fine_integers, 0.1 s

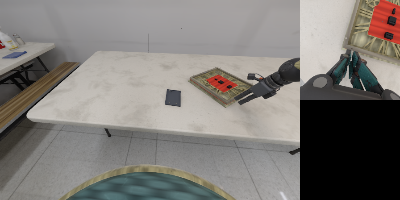R 621 -440 838, 28 20 -94, 59 -81 0, 6. Base. Head 6 44. Camera 131 8 1263, 71 8 -70, 11 -99 0
62149,-43973,83850,-28501,-9218,-5057,599,0,0,0,1090,7754

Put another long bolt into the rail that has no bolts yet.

62258,-43933,83777,-28498,-9221,-5056,7,3,1,1,1086,7755
